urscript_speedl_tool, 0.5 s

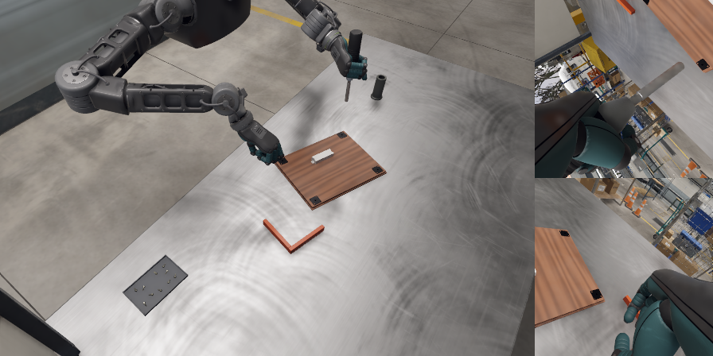R -6 790 737, 0 100 0, 90 0 -43, 7, tips 18 31 107, 18 63 108, 6 44 74, -10 40 66. L 314 647 968, 97 18 -17, 21 -25 94, 0, tips 35 -62 104, 20 -36 74, 6 -36 73, -9 -32 69. Base. Camera 962, 0 76 65, 100 0 0

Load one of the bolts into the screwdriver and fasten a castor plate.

speedl(in_tool([0.000, 0.000, 0.000, 0.00, 0.00, 0.00]), a=5) # right
rq_move(236) # right
set_thumb([0.000, 0.000, 0.000]) # right
set_index([0.000, 0.000, 0.000]) # right
set_middle([0.000, 0.000, 0.000]) # right
set_ring([0.000, 0.000, 0.000]) # right
speedl(in_tool([-0.039, -0.150, -0.065, 0.21, -0.06, 0.04]), a=5) # left
rq_move(255) # left
set_thumb([0.000, 0.001, 0.002]) # left
set_index([0.000, 0.000, 0.000]) # left
set_middle([0.000, 0.002, 0.001]) # left
set_ring([0.000, 0.000, 0.000]) # left
set_base([0.000, 0.000, 0.000])
